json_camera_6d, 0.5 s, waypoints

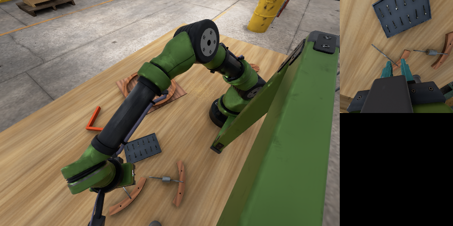R -142 218 392, 0 55 83, 98 -14 10, 26. Camera 534, 0 -55 -83
{"arm": {"position": [-0.142, 0.218, 0.392], "rotation": [-0.174, -0.822, 0.542, 0.985, -0.143, 0.099], "gripper": 0.026}}

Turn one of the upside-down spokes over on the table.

{"arm": {"position": [-0.177, 0.208, 0.395], "rotation": [-0.518, -0.714, 0.472, 0.856, -0.431, 0.288], "gripper": 0.026}}
